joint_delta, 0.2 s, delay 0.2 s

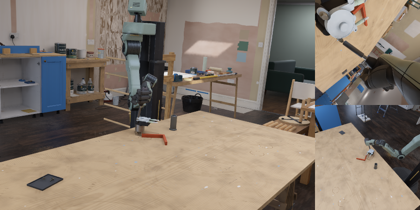R joints -59 20 113 -35 -63 -76, 554 462 229, 99 -16 -6, 13 95 -28, 0, tips 44 75 124, 27 47 79, 7 46 79, -13 43 73. Torso joints 505. Base. Camera 1903 1707 615, -77 -60 -22, -63 77 7

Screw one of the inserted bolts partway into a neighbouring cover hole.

R501496487496517517500t499503498i501509491m500511495r499507491
